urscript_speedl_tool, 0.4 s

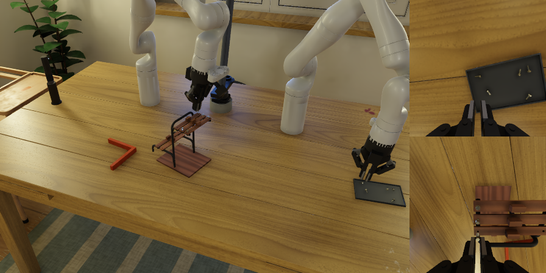R -30 592 1060, -16 98 13, -62 0 -78, 6. L 503 736 864, -5 100 8, 88 8 -47, 8. Camera 814, 0 57 82, 100 1 0

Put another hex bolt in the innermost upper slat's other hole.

speedl(in_tool([0.000, 0.000, 0.000, 0.00, 0.00, 0.00]), a=5) # right
rq_move(255) # right
speedl(in_tool([-0.009, 0.039, 0.007, -0.11, -0.10, -0.96]), a=5) # left
rq_move(228) # left
